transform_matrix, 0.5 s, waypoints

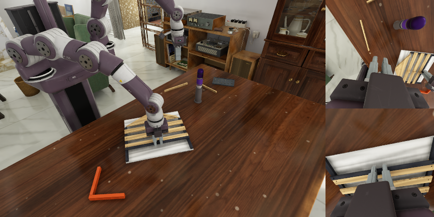R 571 -50 799, -1 0 -100, -72 -69 0, 17. L 447 370 1025, 2 0 -100, 65 -76 1, 15. Base. Camera 903 -468 1423, -45 64 -63, 84 54 -5
right matrix: 0.691 -0.723 -0.005 0.571 -0.723 -0.691 0.003 -0.050 -0.005 0.002 -1.000 0.799; gripper: 0.017
left matrix: 0.763 0.647 0.017 0.447 0.647 -0.763 0.001 0.370 0.014 0.011 -1.000 1.025; gripper: 0.015
base: 0.000 0.000 0.000

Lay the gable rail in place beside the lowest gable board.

right matrix: 0.692 -0.722 -0.005 0.570 -0.722 -0.692 0.003 -0.050 -0.006 0.002 -1.000 0.794; gripper: 0.032
left matrix: 0.768 0.640 0.017 0.446 0.640 -0.768 -0.001 0.370 0.013 0.011 -1.000 1.025; gripper: 0.044
